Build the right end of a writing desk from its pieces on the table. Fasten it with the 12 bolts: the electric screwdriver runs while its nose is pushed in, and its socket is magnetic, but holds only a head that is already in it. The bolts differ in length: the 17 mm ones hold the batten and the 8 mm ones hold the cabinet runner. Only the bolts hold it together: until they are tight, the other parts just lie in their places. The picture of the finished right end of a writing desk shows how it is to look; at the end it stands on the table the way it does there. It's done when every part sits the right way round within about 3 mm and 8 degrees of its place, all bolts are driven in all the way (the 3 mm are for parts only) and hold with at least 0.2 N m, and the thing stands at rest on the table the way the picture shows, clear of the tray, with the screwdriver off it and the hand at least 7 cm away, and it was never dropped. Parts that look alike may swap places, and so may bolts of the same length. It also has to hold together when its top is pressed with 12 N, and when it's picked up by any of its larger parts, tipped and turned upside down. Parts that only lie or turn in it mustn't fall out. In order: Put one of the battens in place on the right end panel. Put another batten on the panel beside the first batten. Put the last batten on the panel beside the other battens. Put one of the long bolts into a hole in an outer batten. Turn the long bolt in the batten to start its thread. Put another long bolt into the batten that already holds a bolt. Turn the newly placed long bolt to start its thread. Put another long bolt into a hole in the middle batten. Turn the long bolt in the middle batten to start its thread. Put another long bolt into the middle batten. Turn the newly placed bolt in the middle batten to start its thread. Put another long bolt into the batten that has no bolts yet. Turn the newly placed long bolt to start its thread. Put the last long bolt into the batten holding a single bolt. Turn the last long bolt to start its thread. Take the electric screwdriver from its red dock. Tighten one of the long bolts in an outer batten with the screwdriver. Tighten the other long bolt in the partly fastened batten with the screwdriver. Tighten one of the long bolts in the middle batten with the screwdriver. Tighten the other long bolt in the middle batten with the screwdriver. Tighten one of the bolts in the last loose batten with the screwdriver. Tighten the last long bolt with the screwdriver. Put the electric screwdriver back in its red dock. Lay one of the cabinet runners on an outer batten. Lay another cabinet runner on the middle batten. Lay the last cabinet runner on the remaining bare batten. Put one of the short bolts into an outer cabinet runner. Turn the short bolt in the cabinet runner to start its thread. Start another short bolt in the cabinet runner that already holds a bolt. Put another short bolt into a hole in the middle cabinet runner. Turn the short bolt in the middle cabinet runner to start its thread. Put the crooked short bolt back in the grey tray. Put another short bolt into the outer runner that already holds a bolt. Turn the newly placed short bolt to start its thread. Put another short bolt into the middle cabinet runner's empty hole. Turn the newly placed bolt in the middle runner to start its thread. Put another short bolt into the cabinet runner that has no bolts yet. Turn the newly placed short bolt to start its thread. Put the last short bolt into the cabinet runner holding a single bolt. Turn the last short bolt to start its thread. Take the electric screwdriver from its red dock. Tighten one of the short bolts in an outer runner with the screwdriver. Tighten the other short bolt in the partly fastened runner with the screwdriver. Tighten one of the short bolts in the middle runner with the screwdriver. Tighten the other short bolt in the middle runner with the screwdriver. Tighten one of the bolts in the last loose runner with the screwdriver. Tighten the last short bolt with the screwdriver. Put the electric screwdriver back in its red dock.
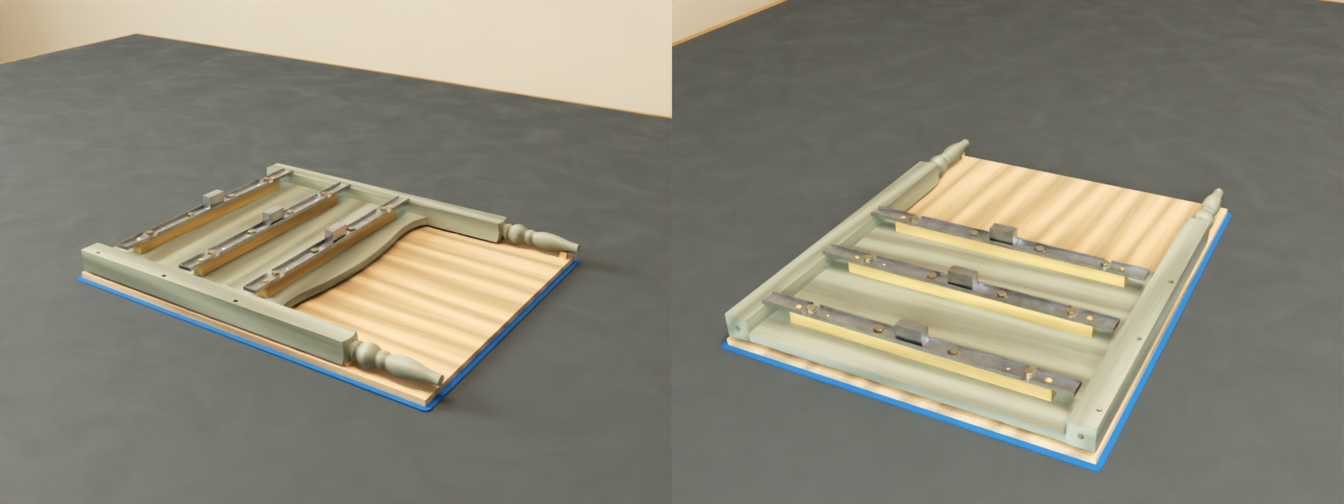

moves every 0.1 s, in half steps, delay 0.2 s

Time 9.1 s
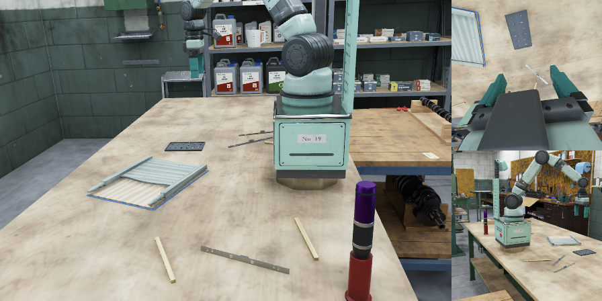C519 R471559641500600500512500599094e522458593

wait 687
R500496500
R500486500
R508482498500502500500
R529498495500506500500
R552522493500508500488
R567536492500508500500
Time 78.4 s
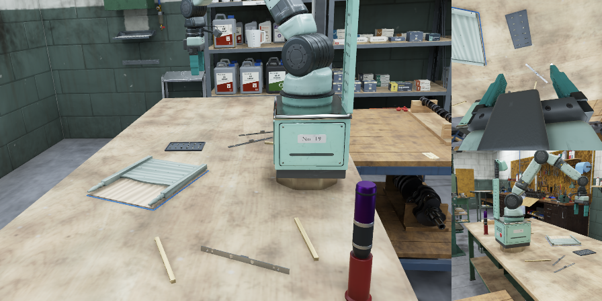C519 R475558640500600500515500599094e524457591

R578546491500508500477
R583550488500508500500
R583550488500508500489
R582552489500508500500
R579554488500508500490
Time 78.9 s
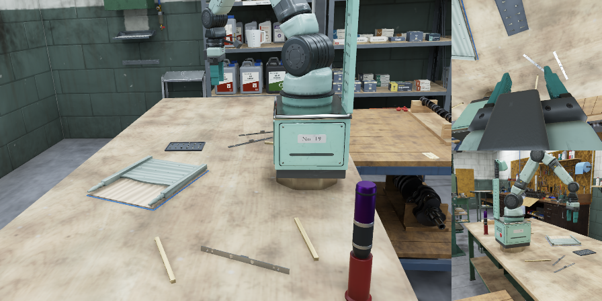C519 R495569638500600500522500598059e531454591

R581552487499508498500
R582550487499506498491
R582552487500506500500
R580556486500508500493
R581558483500508500500
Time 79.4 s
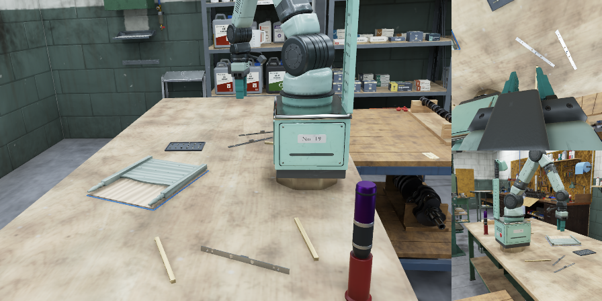C519 R519585635500600500529500596034e536455597

R577556485500506500497
R578560487500506500500
R576560487500508500500
R573558489501508497500
R566556490501506497500
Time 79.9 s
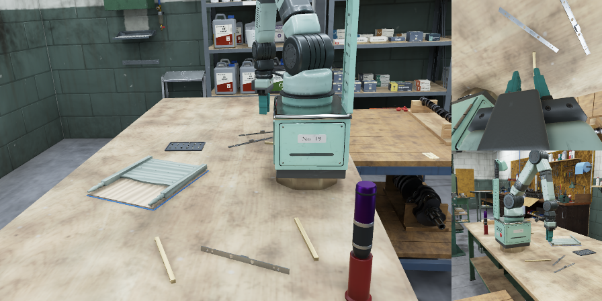C519 R540601631500600500536501593030e544462612

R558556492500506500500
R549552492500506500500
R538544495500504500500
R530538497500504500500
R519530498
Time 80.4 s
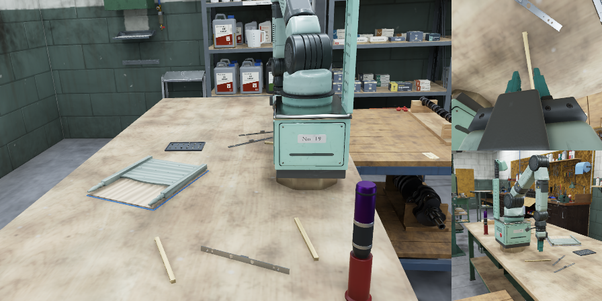C519 R552614630500600500540500592030e553473626

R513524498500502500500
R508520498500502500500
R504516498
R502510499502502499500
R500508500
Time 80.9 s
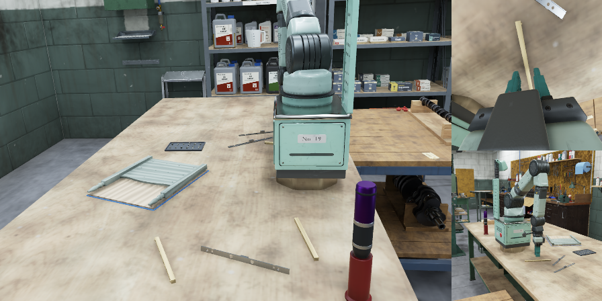C519 R556620629500600500541500591030e556480631

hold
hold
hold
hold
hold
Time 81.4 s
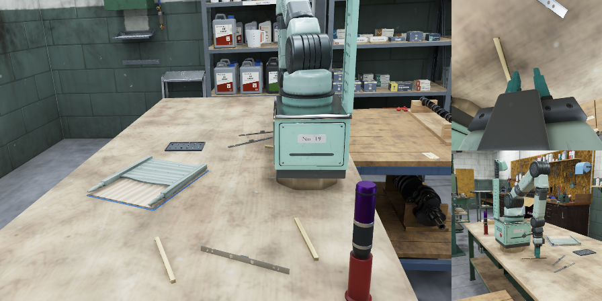C519 R556621629500600500542500591030e555481632

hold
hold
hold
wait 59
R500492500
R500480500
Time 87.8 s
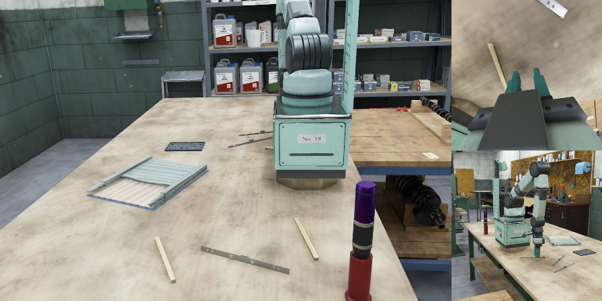C519 R556621629500600500542500591030e555481632

R500466500
R499450498
R499434498
R498424496
R498422496
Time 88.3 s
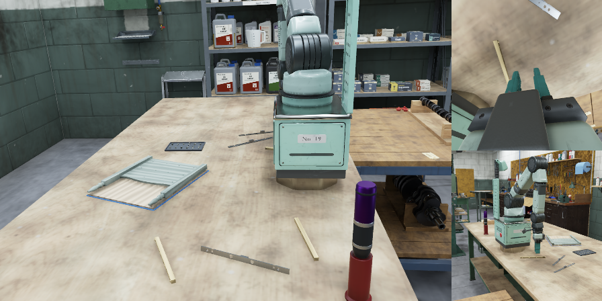C519 R556610629500600500542500591030e556470623

R499430498
R500436500
R500448500
R501458502
R501464502
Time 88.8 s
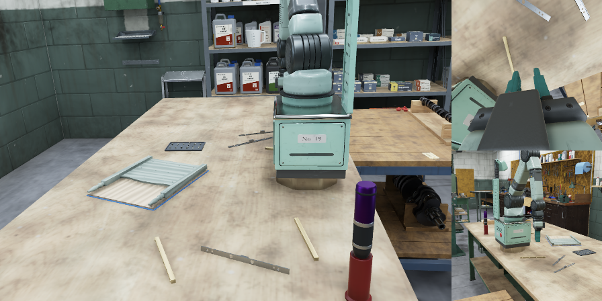C519 R555592629500600500542500591030e557455604

R501478502
hold
R500500500
hold
hold
hold
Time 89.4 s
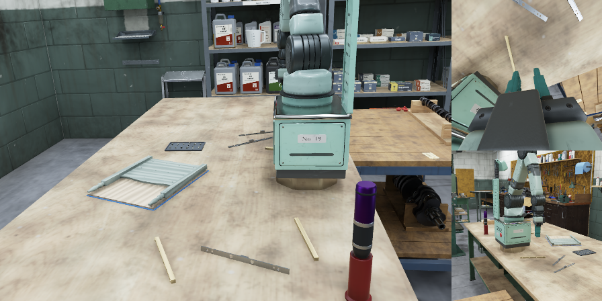C519 R555587629500600500542500591030e558452599

hold
R501500502498502501500
R499500512498508501500
R498500528500518500500
R498500546500532500500
R498502561500544500500e496516529
R497502572500554500500e499520534
R497500581500560500500e499522538
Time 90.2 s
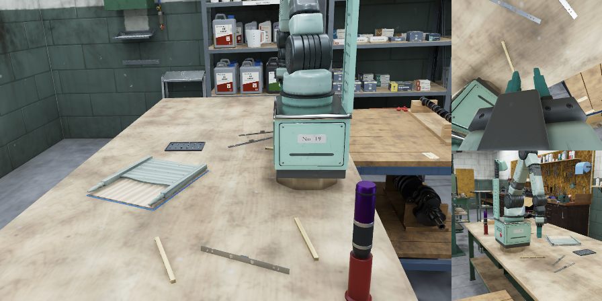C519 R555587636500600499558501582030e557455603

R497500586500564500500e497526539
R497500581502564499500e499526538
R497500575502560499500
R496500569500556500500e498524532
R497500557500546500500
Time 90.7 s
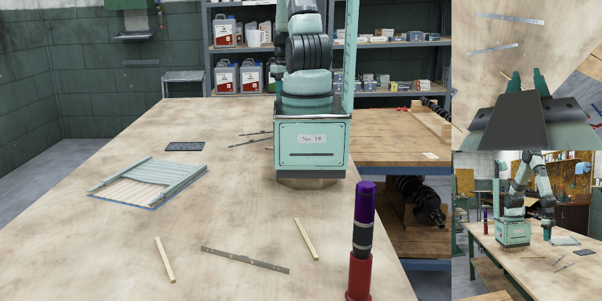C519 R554587658500600500593500538030e555461613

R500498540500534500500e502516519
R499498525500522500500
R501500511
R499502503
hold
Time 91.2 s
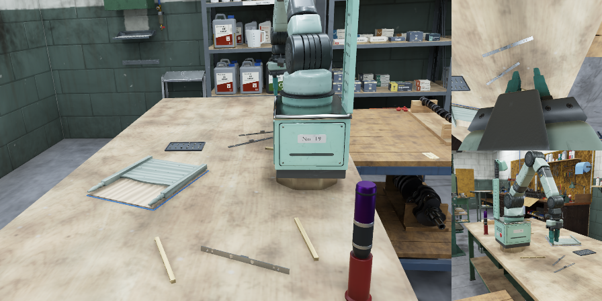C519 R553587669500600499600500506030e555465618

hold
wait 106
R500498500
R500488500
R498480496500498500500
R496488482500486500500
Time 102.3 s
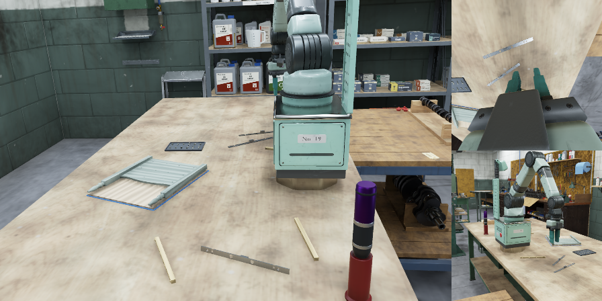C519 R553586669500600499600500506030e555465617

R491504462500470500500
R486522440500460500500
R480536423500456500500
R475544417500456500500
R473546417500458500500
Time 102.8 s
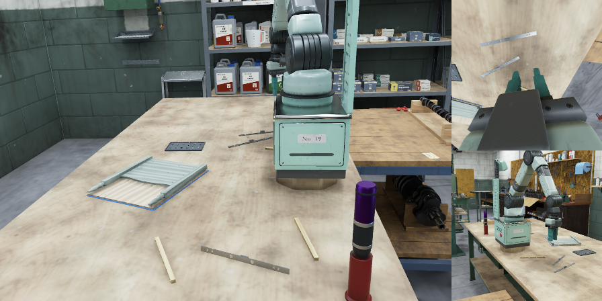C519 R550589657500600500594500533030e556461613

R473548417500458500500
R474548419501460502500
R477550425501462502500
R481552429500464500500
R485550436500468500500
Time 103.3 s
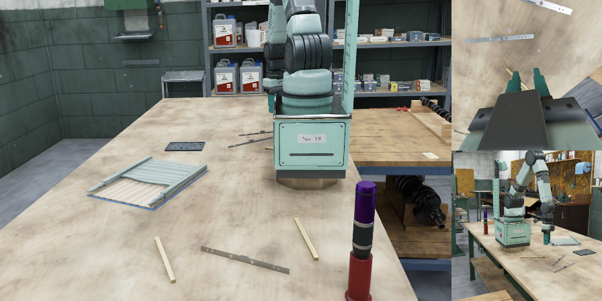C519 R544600637500600500577500564030e550464616

R486548444500472500500
R487544455500476500500
R491540469500480500500
R496534478500484500500
R498528487500488500500
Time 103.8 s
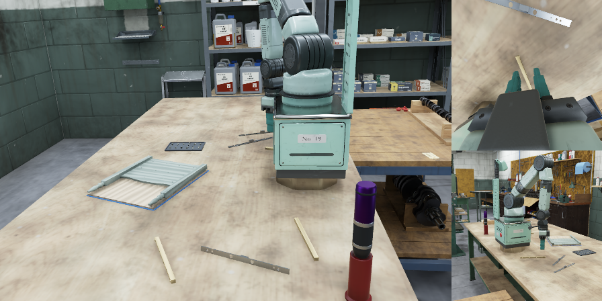C519 R541614621500600500556500583030e537474623

R498522492500492500500
R497518495500494500500
R499512498500496500500
R500510500
R500506500500498500500
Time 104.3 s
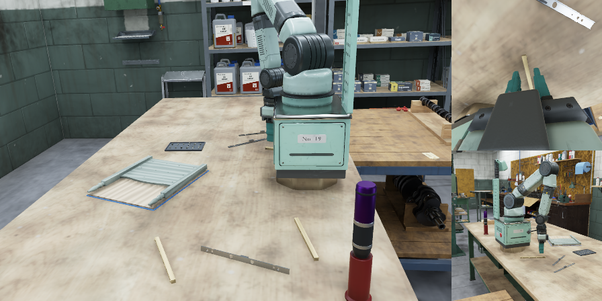C519 R540620619500600500549500587030e532481627

hold
hold
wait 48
R500502500500500500497
R500508500
R501510502500500500507
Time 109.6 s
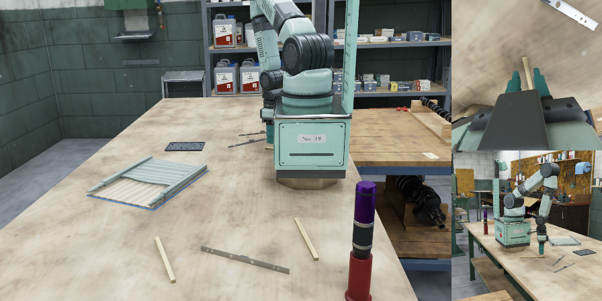C519 R540621619500600500548500588030e532482627

R501512502500502500490
R500512500500502500496
R500512500
R500512500
R500512500
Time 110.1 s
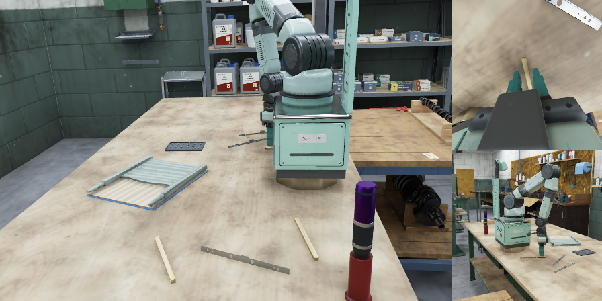C519 R540624619500600500549500587023e531485629

R500512500
R500512500
R500510500
R498508501
R500506500
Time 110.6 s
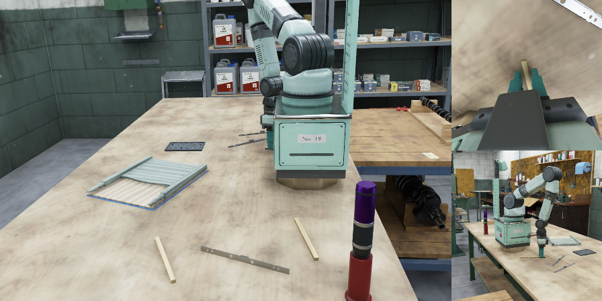C519 R540627619500600500549500587023e530489631

R500506500
hold
R500502500
hold
hold
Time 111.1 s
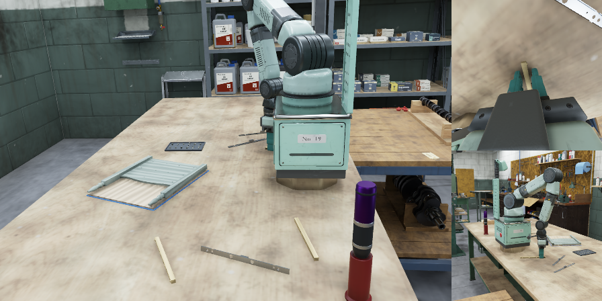C519 R540629619500600500549500587023e529490632

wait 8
R500500500500500500494
hold
hold
R500500500500500500494
hold
R500500500500500500497
hold
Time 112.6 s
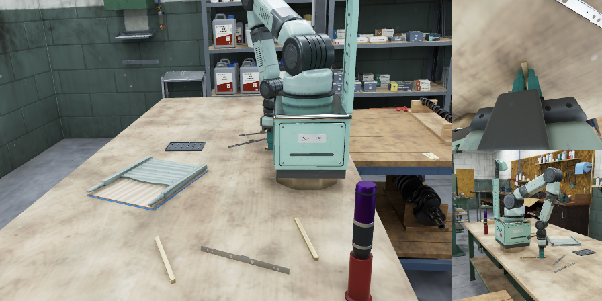C519 R540629619500600500549500587011e529490632

hold
hold
R500500500500500500497
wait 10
R500492500
R500482500
R486476498
R462474496
R438476492
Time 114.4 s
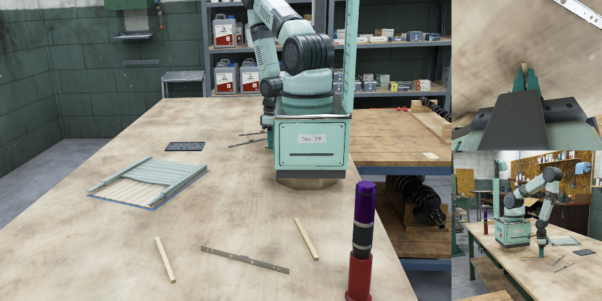C519 R540626619500600500549500587009e529486630

R421480489
R409486486
R402490486
R401494488
R397496485
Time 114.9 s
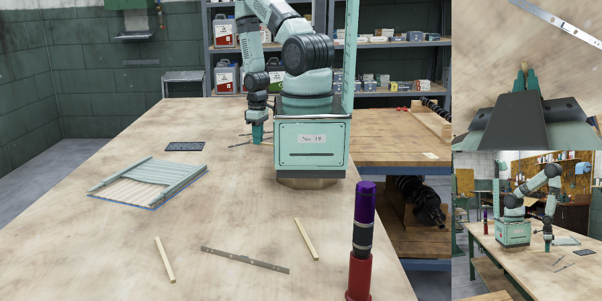C519 R520621616500600500549500587009e515480617

R395502485
R396506484
R401506484
R409506486
R420508490
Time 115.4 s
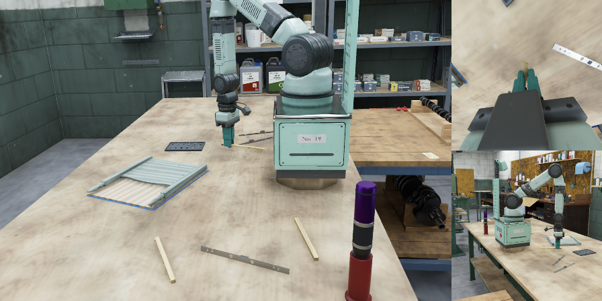C519 R493621612500600500549500587009e500482604

R432512493
R442512495
R455512495
R465512497
R476512496
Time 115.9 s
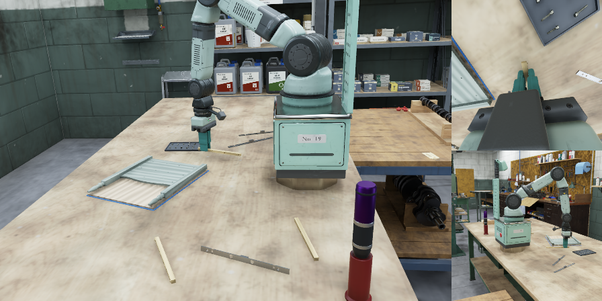C519 R474624609500600500549500587009e492487597

R483510497
R488508499
R494508501
R497508499
hold
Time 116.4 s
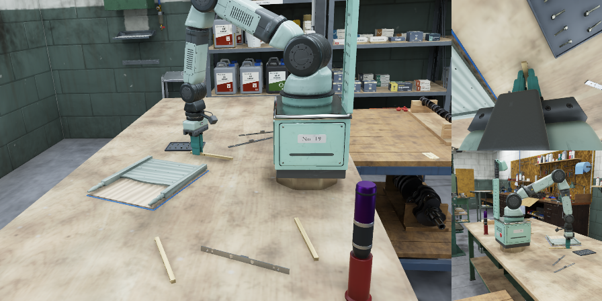C519 R468627609500600500549500587009e489490596

R500502500
hold
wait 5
R498502501
R499504503
R501504502
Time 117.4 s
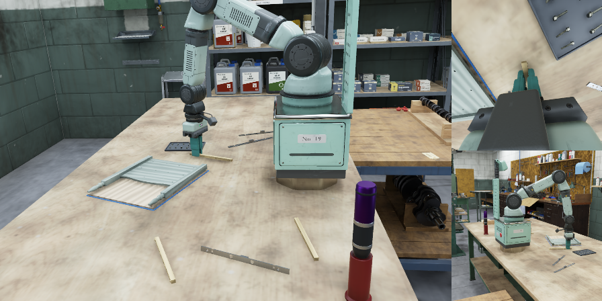C519 R468628609500600500549500587009e489491596

R502504499
R502504499
R500504500
hold
R500502500
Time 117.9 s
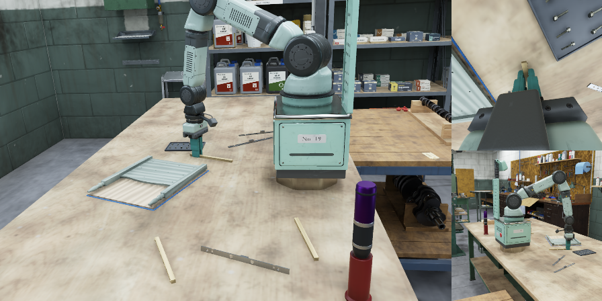C519 R469629609500600500549500587009e488492596

R500500500
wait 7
R500500500500500500505
hold
hold
hold
R500500500499500498510
hold
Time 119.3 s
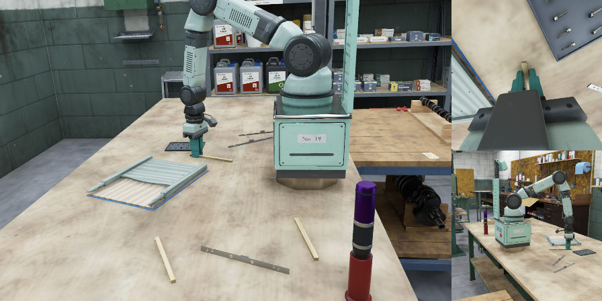C519 R468629609500600500549500587014e488492596

hold
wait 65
R500498500
R500488500
R500476500
R504460498
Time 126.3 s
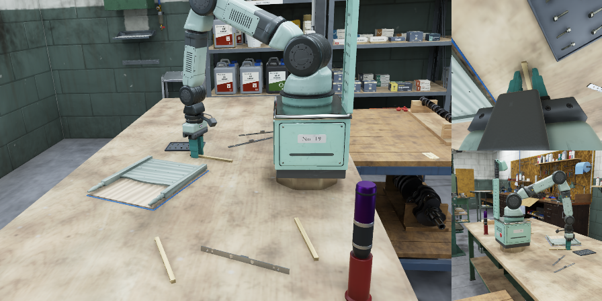C519 R468627609500600500549500587024e489491596

R507446496500500500503
R517440489
R531442481500500500506
R543462475
R550488471
